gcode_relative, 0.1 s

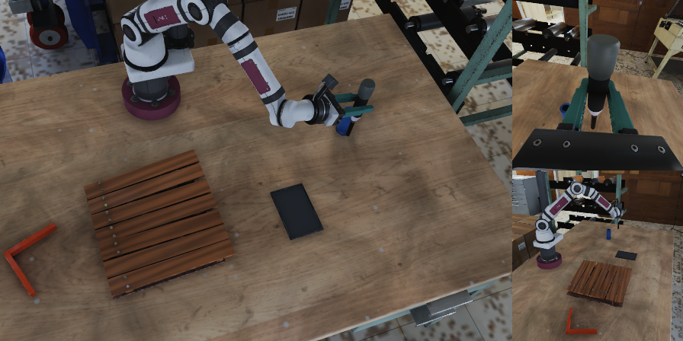R 363 465 262, -11 95 -29, 99 12 0, 29. Camera 1003 -117 1210, -47 24 -85, 32 94 8

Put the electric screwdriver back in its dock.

G91 G1 X-18.6 Y13.3 Z-0.3 A-0.2 B-0.2 C2.3 S0.0
